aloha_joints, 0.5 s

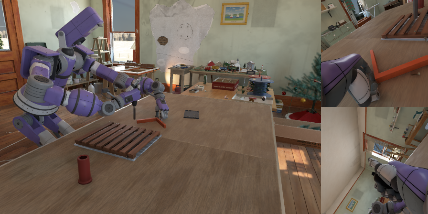R joints 106 61 -98 95 55 44 120, 573 -132 1007, -6 94 32, 99 3 10, 0, tips 66 95 79, 21 34 77, 5 29 64, -11 28 60. L joints 94 10 -46 45 71 -63 -30, 671 16 757, -12 -15 -98, -65 76 -4, 0, tips 17 -36 107, 18 -58 108, 6 -44 74, -10 -40 66. Torso joints 322. Base. Camera 903 -1244 1237, -17 94 -29, 98 18 2
[1.633, 0.173, -0.797, 0.791, 1.247, -1.099, -0.528, 0.00, 0.017, -0.036, 0.107, 0.018, -0.058, 0.108, 0.006, -0.044, 0.074, -0.010, -0.040, 0.066, 1.853, 1.061, -1.704, 1.661, 0.959, 0.763, 2.099, 0.00, 0.066, 0.095, 0.079, 0.021, 0.034, 0.077, 0.005, 0.029, 0.064, -0.011, 0.028, 0.060, 0.322, 0.000, 0.000, 0.000]

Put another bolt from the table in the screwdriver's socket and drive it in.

[1.589, 0.261, -0.852, 0.960, 1.218, -1.056, -0.350, 0.00, 0.017, -0.036, 0.107, 0.018, -0.058, 0.108, 0.006, -0.044, 0.075, -0.010, -0.040, 0.066, 1.855, 1.062, -1.705, 1.662, 0.957, 0.760, 2.100, 0.00, 0.064, 0.096, 0.079, 0.021, 0.034, 0.073, 0.005, 0.031, 0.061, -0.011, 0.029, 0.058, 0.323, 0.000, 0.000, 0.000]
